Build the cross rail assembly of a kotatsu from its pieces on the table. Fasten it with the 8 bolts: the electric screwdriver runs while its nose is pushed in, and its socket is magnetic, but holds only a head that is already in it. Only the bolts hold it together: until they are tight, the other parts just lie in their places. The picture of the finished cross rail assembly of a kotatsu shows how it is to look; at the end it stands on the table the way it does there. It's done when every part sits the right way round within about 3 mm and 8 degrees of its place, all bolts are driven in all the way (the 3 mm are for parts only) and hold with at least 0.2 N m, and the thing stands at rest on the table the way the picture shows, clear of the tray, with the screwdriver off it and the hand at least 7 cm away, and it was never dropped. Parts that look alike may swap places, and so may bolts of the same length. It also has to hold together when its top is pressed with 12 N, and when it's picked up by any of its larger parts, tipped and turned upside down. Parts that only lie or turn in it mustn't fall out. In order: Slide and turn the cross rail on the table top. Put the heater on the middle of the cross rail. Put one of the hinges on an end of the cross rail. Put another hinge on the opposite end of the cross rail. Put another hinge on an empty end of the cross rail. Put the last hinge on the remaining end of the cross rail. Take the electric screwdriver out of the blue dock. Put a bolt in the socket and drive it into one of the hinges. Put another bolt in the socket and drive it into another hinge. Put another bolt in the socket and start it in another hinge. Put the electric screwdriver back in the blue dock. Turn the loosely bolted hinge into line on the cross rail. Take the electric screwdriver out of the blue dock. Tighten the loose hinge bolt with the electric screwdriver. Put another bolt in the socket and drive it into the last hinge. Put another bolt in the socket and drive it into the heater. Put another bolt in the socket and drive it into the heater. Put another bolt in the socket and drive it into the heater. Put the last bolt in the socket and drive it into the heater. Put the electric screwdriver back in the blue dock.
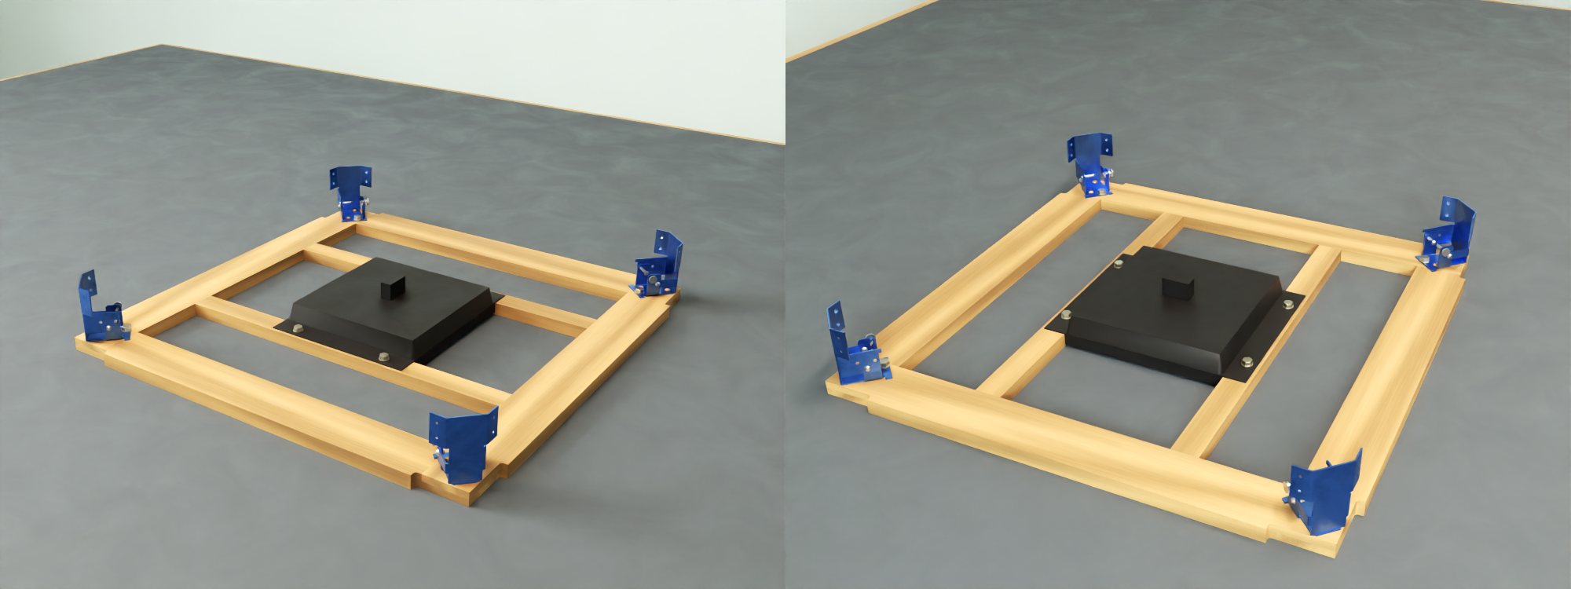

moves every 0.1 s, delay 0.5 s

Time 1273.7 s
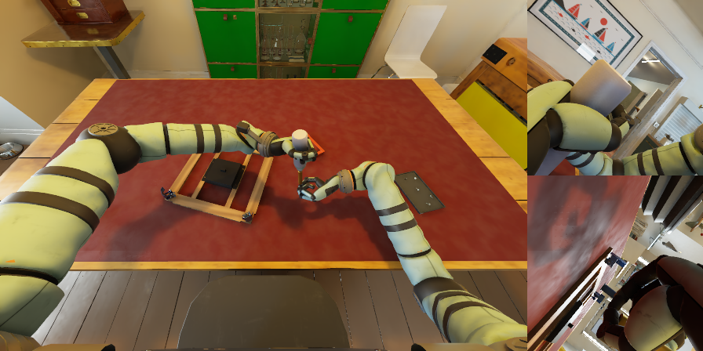C557 R527615319424529559442513419000t516534590i516545592m506537553e592613248 L522573307536492407410522463000t530445586i517470559m505471559e426560302 E500546

R500502499
R500501499e495503501
hold
Lt498496498
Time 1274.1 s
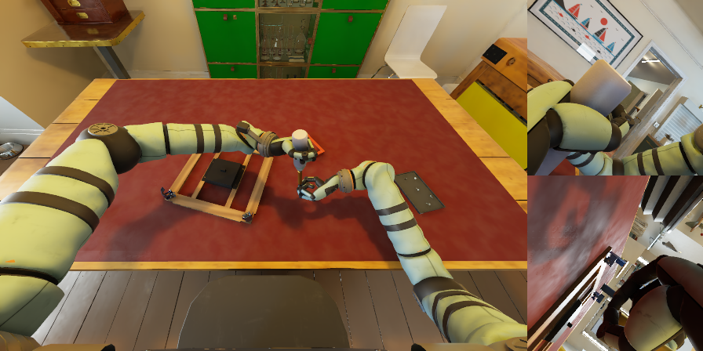C557 R527615319424529559442513419000t516534590i516545591m506537553e592613248 L522573307536492407410522463000t530445586i517470559m505471559e426560302 E500546

hold
hold
L499498498
R501500500
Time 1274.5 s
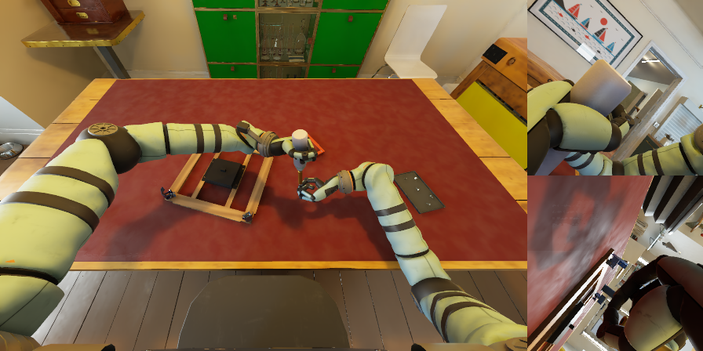C557 R527616319424529558443513419000t515534590i516545591m506537553e590614247 L522573307536492407410522463000t530445586i517470559m505471559e426560302 E500546

R503501501 Lt498496497
R507499502
R512497503
R512497504
R508497503
R504497501
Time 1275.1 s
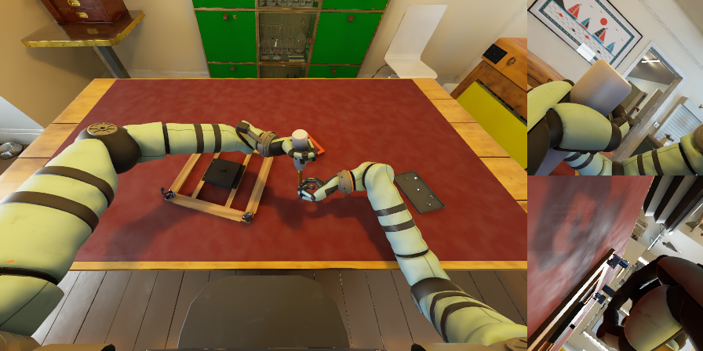C557 R528617320424529559442513419000t515534590i516545591m506537553e591614247 L522573307536492407410522463000t530445586i517470559m505471559e426560302 E500546

hold
hold
hold
hold
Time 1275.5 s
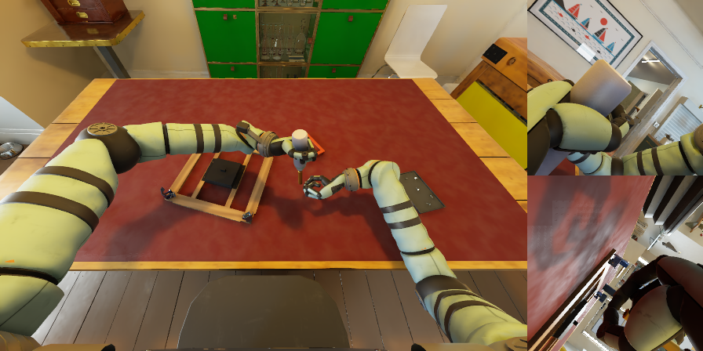C557 R533616322424529559443513419000t515534590i516545591m506537553e593612248 L522573307536492407410522463000t530445585i517470559m505471559e426560302 E500546

hold
hold
Lt499496498
hold
hold
hold
Li501492486
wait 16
Rt500505497
hold
hold
Li502492487
hold
hold
hold
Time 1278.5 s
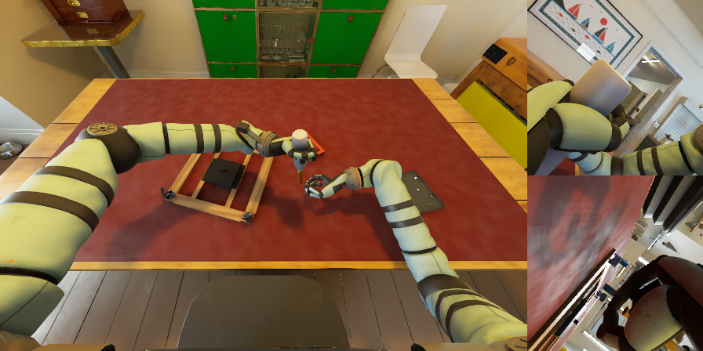C557 R533616322424529559442513419000t515534590i516545591m506537553e593612248 L522573307536492407410522463000t530445586i516470559m505471559e426560302 E500546

hold
hold
hold
hold
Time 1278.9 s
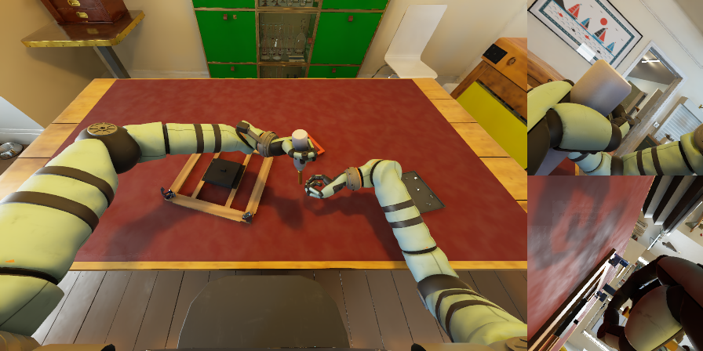C557 R533616322424529559442513419000t515534590i516545592m506537553e593612248 L522573307536492407410522463000t530445586i517470559m505471559e426560302 E500546

hold
hold
Ri501496497
Lt498495497
hold
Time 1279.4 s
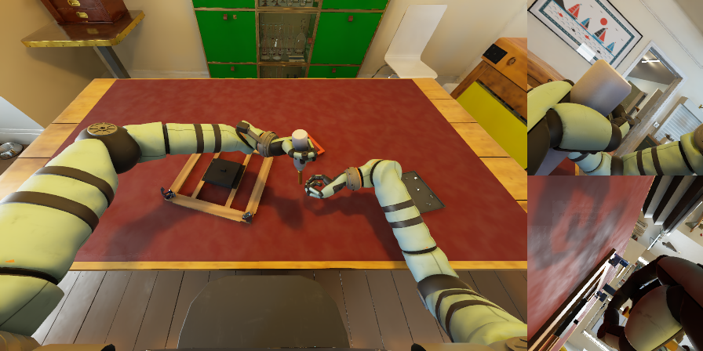C557 R533616322424529559442513419000t515534590i516545592m506537553e593612248 L522573307536492407410522463000t530445586i517470559m505471559e426560302 E500546

hold
hold
hold
hold
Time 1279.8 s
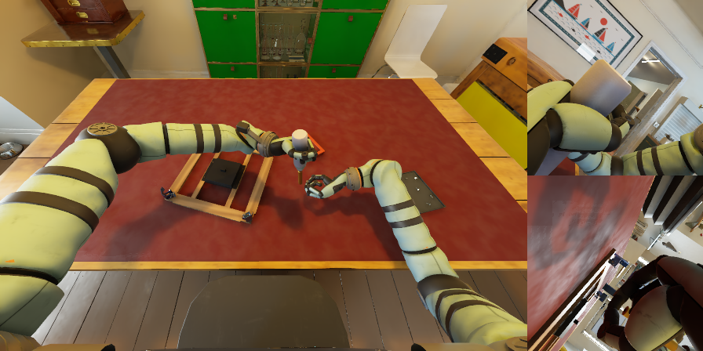C557 R533616322424529559442513419000t515534590i516545591m506537553e593612248 L522573307536492407410522463000t530445586i517470559m505471559e426560302 E500546

hold
hold
hold
hold
hold
Rt501504498
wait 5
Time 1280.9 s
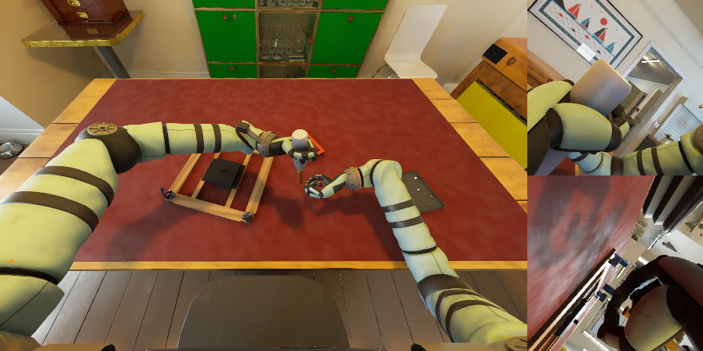C557 R533616322424529559442513419000t515534590i517545591m506537553e593612248 L522573307536492407410522463000t530445586i517470559m505471559e426560302 E500546

hold
hold
Lm500489489
Li501492487
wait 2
R498499499
R494499497
R489499494
R487499493 Lm500490488
R487498494t502504498
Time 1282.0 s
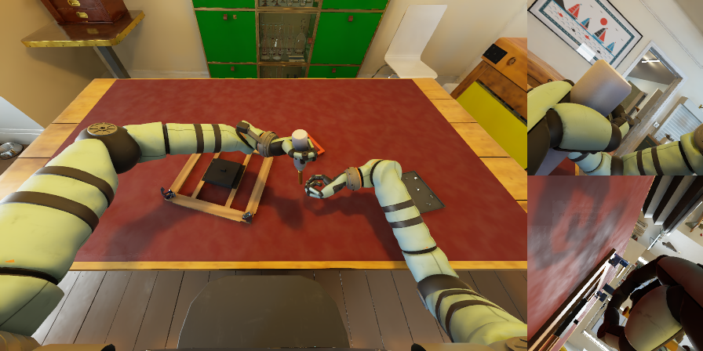C557 R533616322424529559442513419000t515534590i517545591m506537553e593612248 L522573307536492407410522463000t530445586i516470559m504470559e426560302 E500546

R492495496
R497493498
R499495499
hold
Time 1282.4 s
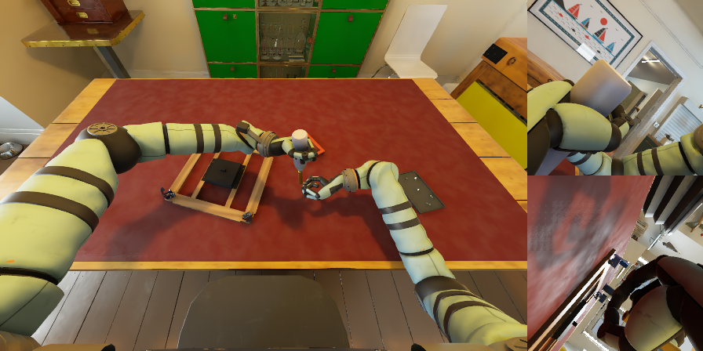C557 R529616320424529559442513419000t515534590i517545591m506537553e592613247 L522573307536492407410522463000t530445586i516470559m504470559e426560302 E500546

Ri500496498
hold
R499498499
Rt500505497
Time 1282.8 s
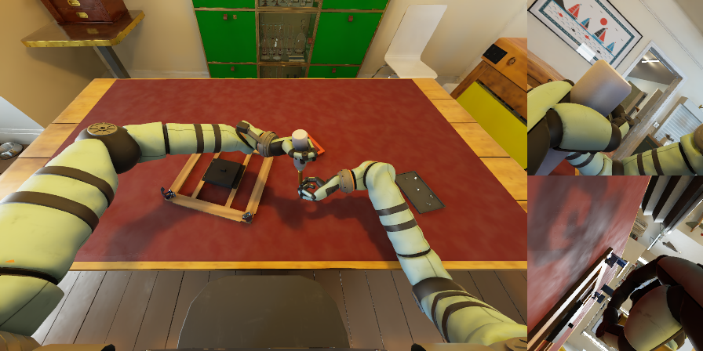C557 R527615319424529559442513419000t516534590i517544591m506537553e591613247 L522573307536492407410522463000t530445586i516470559m504471559e426560302 E500546

Li502493487
R498498498 Lm501490488
hold
hold
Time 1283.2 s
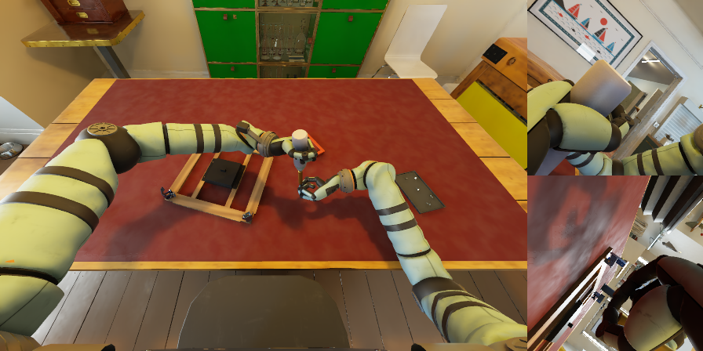C557 R527615319424529559442513419000t516534590i516544591m506537553e591613247 L522573307536492407410522463000t530445586i516470559m504471559e426560302 E500546

hold
hold
Lm500490488
hold
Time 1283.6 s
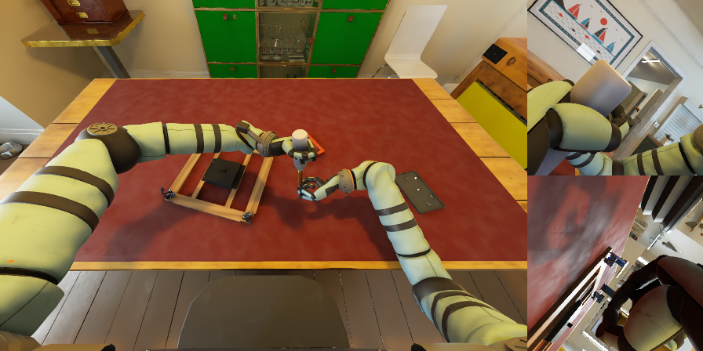C557 R527615319424529559442513419000t516534590i516544591m506537553e591613247 L522573307536492407410522463000t530445586i517470559m505471559e426560302 E500546

R500498499
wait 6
R499497499 Lt499495497
R499496499
Lm500490488
hold
hold
R500500499
R500502500
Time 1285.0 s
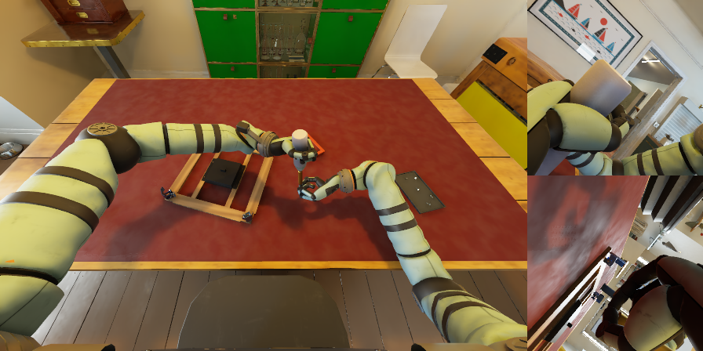C557 R527614319424529559442513419000t516534590i516544591m506537553e591613247 L522573307536492407410522463000t530445586i517470559m505471559e426560302 E500546

R500502500
R500501499
hold
R499499499t499503499 Lt498495497
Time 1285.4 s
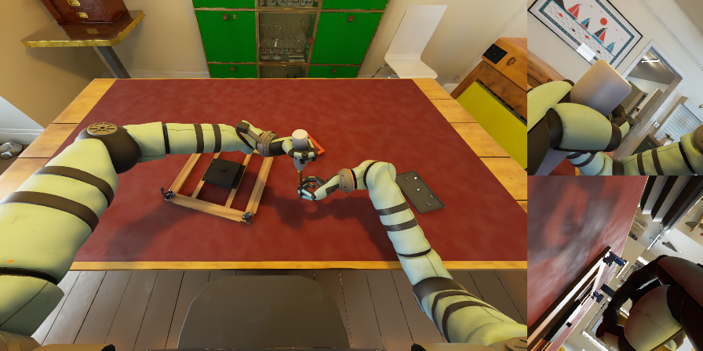C557 R527614319424529559442513419000t516534590i516544591m506537553e591613247 L522573307536493407410522463000t530445585i517470559m505471559e426560302 E500546

Rt499504498
Rt500504498i500496498
hold
hold
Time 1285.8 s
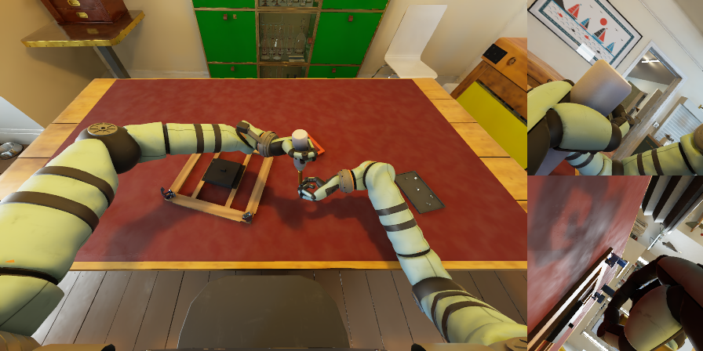C557 R527616319424529559442513419000t516535590i516544591m506537553e591614247 L522573307536492407410522463000t530445585i517470559m505471559e426560302 E500546

Li501492487
hold
R500498499
hold
R501500499
R503502499
R509503501
R516501503
R518499504
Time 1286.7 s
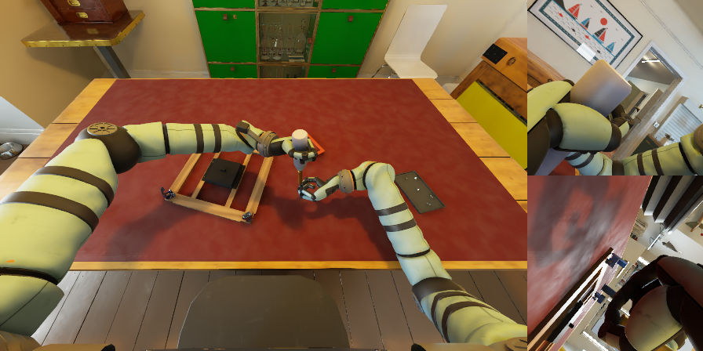C557 R527616319424529559442513419000t515535590i516544591m506537553e591614247 L522573307536492407410522463000t530445585i516470559m505471559e426560302 E500546

R517499504
R513499502
R509499500
hold
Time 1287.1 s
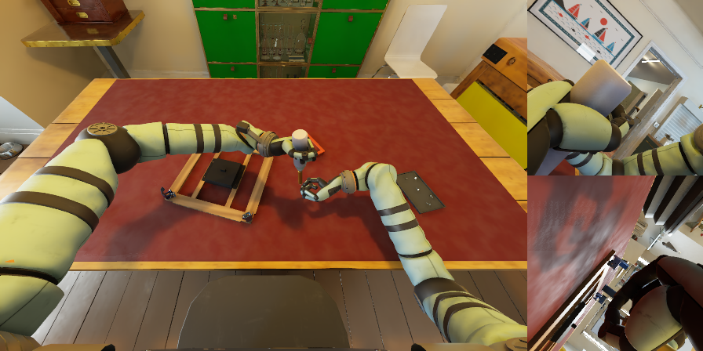C557 R532617320424529559442513419000t515535590i516544591m506537553e593613247 L522573307536492407410522463000t530445585i516470559m505471559e426560302 E500546

Li502492487
R499498499
hold
hold
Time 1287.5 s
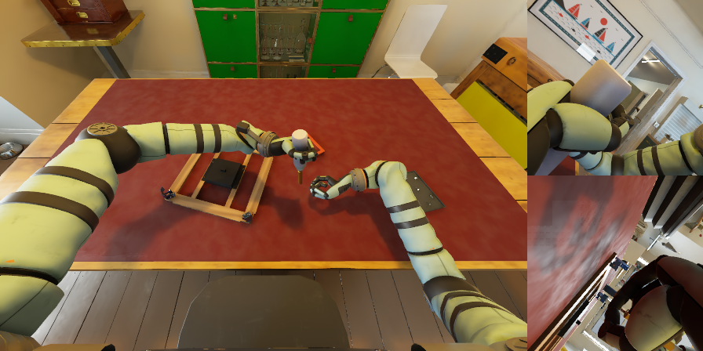C557 R538617322424529559442513419000t515535590i516544591m506537553e596611247 L522573307536492407410522463000t530445585i516470559m505471559e426560302 E500546

hold
hold
hold
hold
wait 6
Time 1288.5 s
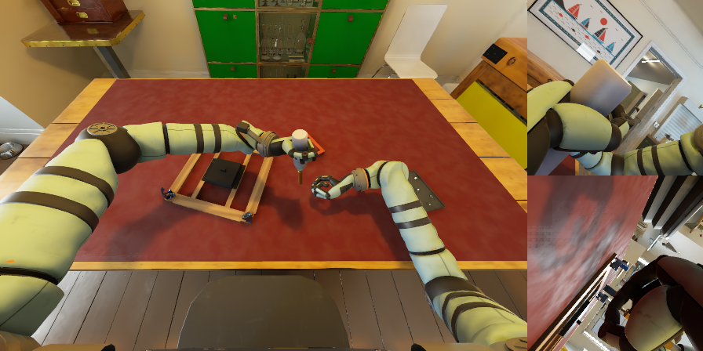C557 R538617322424529559442513419000t515535590i516544591m506537553e596611247 L522573307536492407410522463000t530445586i517470559m505471559e426560302 E500546

Lt498496498
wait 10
Lt499495497
hold
hold
hold
hold
hold
hold
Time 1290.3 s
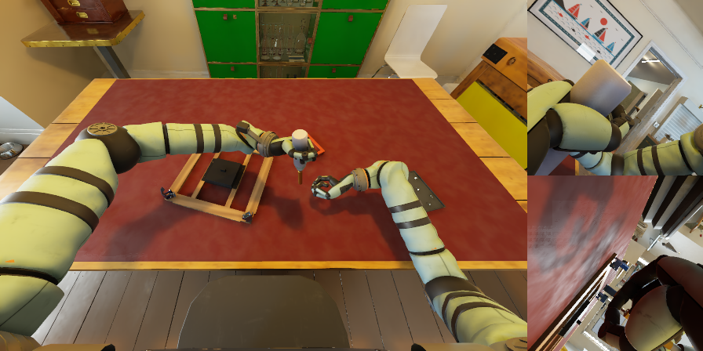C557 R538617322424529559442513419000t515535590i516544591m506537553e596611247 L522573307536492407410522463000t530445586i517470559m505471559e426560302 E500546

hold
hold
hold
hold
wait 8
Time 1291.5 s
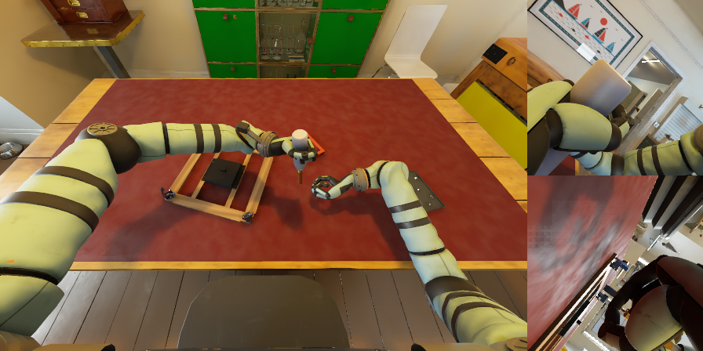C557 R538617322424529559442513419000t515535590i516544591m506537553e596611247 L522573307536492407410522463000t530445586i517470559m505471559e426560302 E500546

Lt498495497
hold
hold
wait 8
Lt498495496
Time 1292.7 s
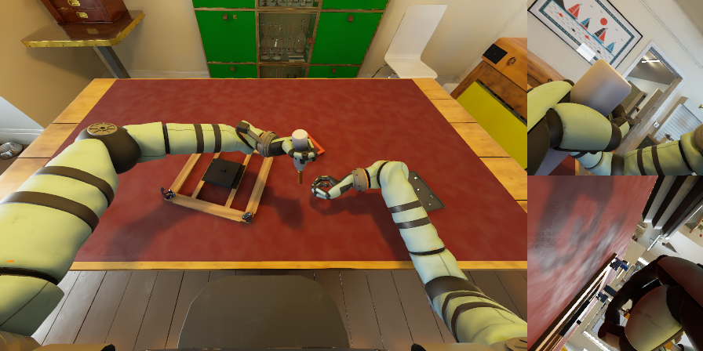C557 R538617322424529559442513419000t515535590i516544591m506537553e596611247 L522573307536492407410522463000t530445586i517470559m505471559e426560302 E500546

hold
hold
hold
hold
Lt498496498
hold
hold
hold
Lm499490488
hold
Lt499496498
Lm500490488
hold
hold
Lt498496498m501490488
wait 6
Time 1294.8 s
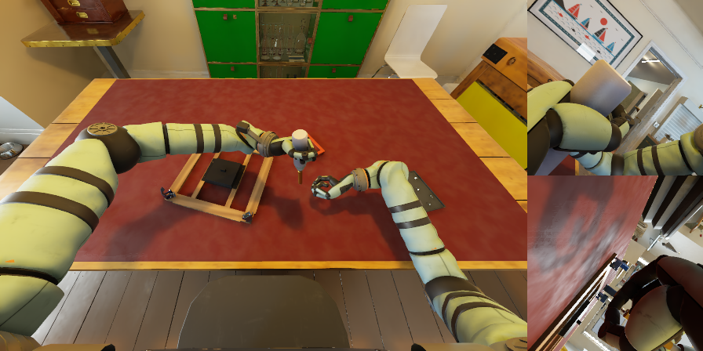C557 R538617322424529559442513419000t515535590i516544591m506537553e596611247 L522573307536492407410522463000t530445586i517470559m505471559e426560302 E500546

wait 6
Li501492487
Lt499496497
hold
R501498498 L499496499
